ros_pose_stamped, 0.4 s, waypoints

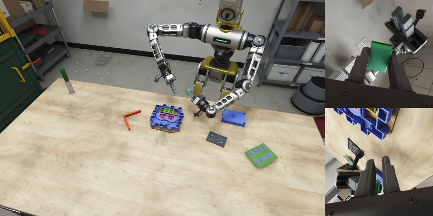R 443 -179 122, 35 66 -66, -59 -40 -71, 12. L 426 -85 138, -48 -88 4, 66 -33 68, 30. Base. Camera 1387 198 983, -63 -32 -71, -45 89 0
right_pose: {position: {x: 0.4434, y: -0.1795, z: 0.1223}, orientation: {x: -0.835, y: 0.366, z: -0.030, w: 0.410}}
right_gripper: {position: 0.0116}
left_pose: {position: {x: 0.4264, y: -0.0849, z: 0.1381}, orientation: {x: 0.684, y: 0.111, z: -0.443, w: 0.569}}
left_gripper: {position: 0.0296}
base: {forward: 0.0000, left: 0.0000, turn_left: 0.000}

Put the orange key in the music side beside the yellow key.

right_pose: {position: {x: 0.4233, y: -0.1729, z: 0.1273}, orientation: {x: -0.685, y: 0.540, z: 0.088, w: 0.481}}
left_pose: {position: {x: 0.4260, y: -0.0853, z: 0.1373}, orientation: {x: 0.685, y: 0.112, z: -0.442, w: 0.568}}
left_gripper: {position: 0.0196}
